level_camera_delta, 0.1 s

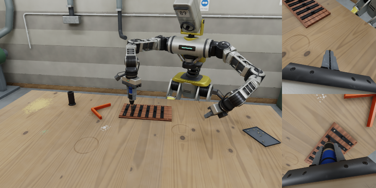R -50 495 1079, 1 100 0, -70 0 71, 32. L 362 561 983, -40 74 54, 86 10 51, 2. Base. Camera 623, 0 40 91, 100 -1 0

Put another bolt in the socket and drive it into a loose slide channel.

R499505500500500500490 L453496524514496508498 B500500500
